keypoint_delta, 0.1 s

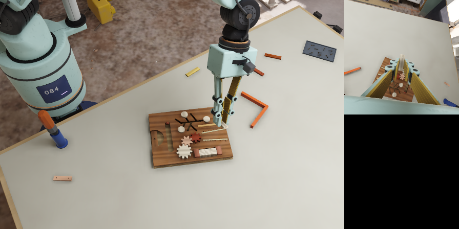R 152 847 544, -8 89 -45, -90 -26 -35, 17. Base. Camera 1103, -1 83 55, 100 1 0

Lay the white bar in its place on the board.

R491531499494509529522523543 B500500500
